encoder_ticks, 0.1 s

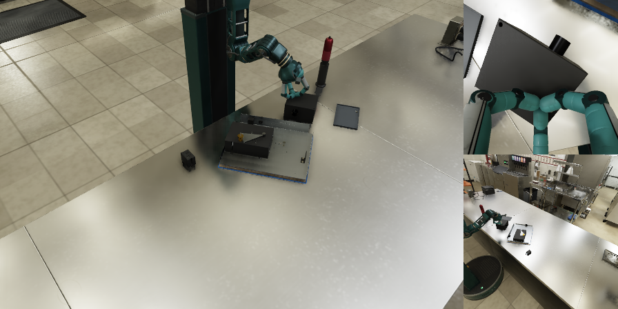R joints 14 -7 133 34 -82 146, 407 9 70, 21 12 -97, -84 -48 -24, 1, tips 0 -10 135, 7 4 134, -8 4 134. Torso joints 621. Base. Camera 1154 -1002 932, -54 48 -69, 67 74 0
2203,1966,3558,2435,1115,3704,1,0,-10,135,7,4,134,-8,4,134,621,0,0,2048

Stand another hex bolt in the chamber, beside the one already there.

2203,1965,3555,2436,1117,3703,7,0,-13,135,10,6,135,-11,7,135,621,0,0,2048
